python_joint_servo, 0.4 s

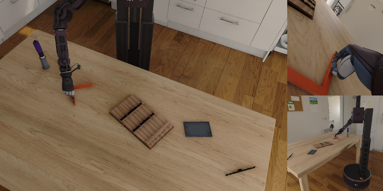R joints 28 54 -69 63 -36 4 103, 477 -347 21, 15 5 -99, 95 26 16, 0, tips 14 34 90, 16 44 91, 5 38 53, -9 36 47, -18 35 43. Torso joints 791. Base. Camera 1392 -1 1208, -62 4 -79, 0 100 6
arm.servo_j([0.490, 0.940, -1.209, 1.101, -0.629, 0.074, 1.805])
arm.gripper.move(0.000)
arm.move_thumb(0.014, 0.034, 0.090)
arm.move_index(0.016, 0.044, 0.091)
arm.move_middle(0.005, 0.038, 0.053)
arm.move_ring(-0.009, 0.036, 0.047)
arm.move_little(-0.018, 0.035, 0.043)
torso.move(0.791)
base.move(0.000, 0.000, 0.000)

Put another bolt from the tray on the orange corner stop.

arm.servo_j([0.480, 0.928, -1.193, 1.087, -0.631, 0.080, 1.795])
arm.move_thumb(0.014, 0.037, 0.089)
arm.move_index(0.017, 0.040, 0.088)
arm.move_ring(-0.009, 0.037, 0.047)
arm.move_little(-0.018, 0.034, 0.043)
